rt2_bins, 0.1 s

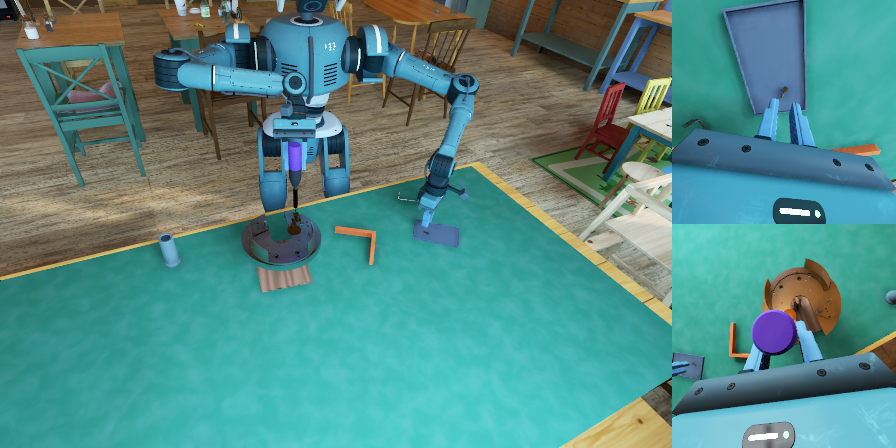R 464 -82 282, 57 -5 -82, -9 -100 0, 35. L 476 339 56, 0 0 -100, 73 -68 0, 17. Base. Camera 1368 -167 876, -73 17 -66, 18 98 6

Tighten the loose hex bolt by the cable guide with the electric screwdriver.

0 128 128 128 128 128 128 253 128 128 128 128 128 128 215 128 128 128
